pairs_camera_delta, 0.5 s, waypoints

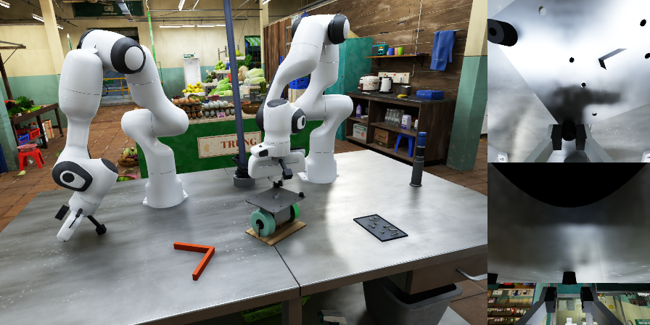R -599 236 1028, -58 81 9, 25 29 -92, 27. L 117 73 1080, 3 95 31, -97 11 -23, 15. Camera 541, -5 -95 -31

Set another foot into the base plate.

R: position x=+0 y=+8 z=+2 | L: position x=+0 y=+2 z=+1 rotation rx=+0.0 ry=+0.1 rz=-0.2 grip=-14
